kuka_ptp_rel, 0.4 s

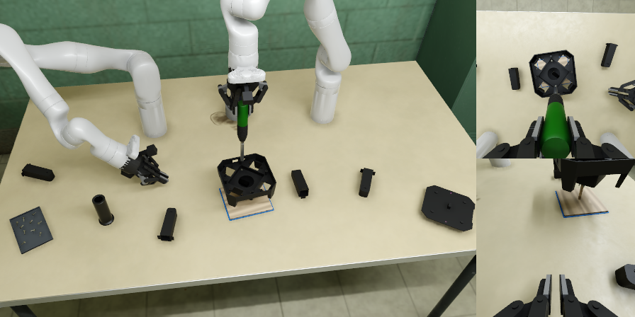R joints -70 64 -59 125 19 34 95, 358 -297 60, 1 70 -72, 100 0 0, 10. L joints 67 27 36 65 -16 93 -35, 396 -31 364, -1 0 -100, 1 -100 0, 31. Camera 1292 -143 1121, -68 7 -73, 12 99 -1

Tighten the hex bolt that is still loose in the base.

L: PTP_REL {A1 -10.32, A2 6.58, A3 -1.18, A4 -14.18, A5 -3.09, A6 7.48, A7 5.19}
L: GRIP(0.0)
